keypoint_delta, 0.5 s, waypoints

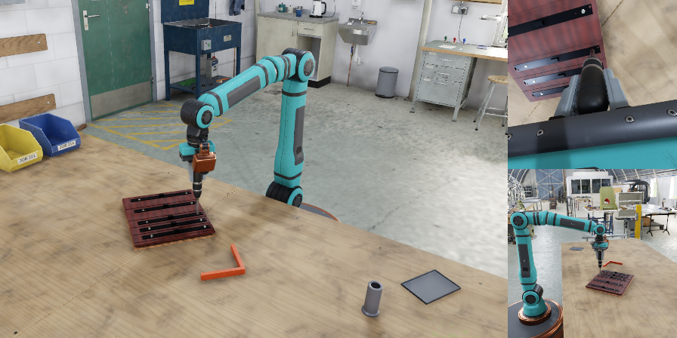R -160 687 1373, 0 100 0, 93 0 37, 32. Base. Camera 858, 2 43 90, 100 -5 0

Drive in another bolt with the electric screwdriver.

R504475458531501510472500486
